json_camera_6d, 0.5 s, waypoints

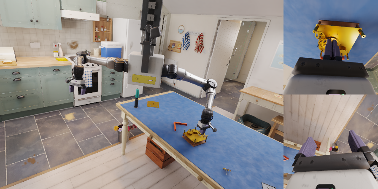R -514 -21 1317, -15 96 23, -95 -20 24, 94. L 506 312 1384, -4 88 47, -94 13 -31, 2. Base. Camera 884, 10 -92 -39
{"right": {"position": [-0.514, -0.021, 1.317], "rotation": [-0.274, 0.181, -0.945, -0.950, -0.205, 0.237], "gripper": 0.094}, "left": {"position": [0.506, 0.312, 1.384], "rotation": [0.331, 0.458, -0.825, -0.943, 0.126, -0.308], "gripper": 0.002}, "base": [0.000, 0.000, 0.000]}

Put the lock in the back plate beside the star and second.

{"right": {"position": [-0.514, -0.021, 1.317], "rotation": [-0.274, 0.181, -0.945, -0.950, -0.205, 0.237], "gripper": 0.094}, "left": {"position": [0.505, 0.323, 1.388], "rotation": [0.331, 0.457, -0.826, -0.943, 0.125, -0.309], "gripper": 0.000}, "base": [0.000, 0.000, 0.000]}
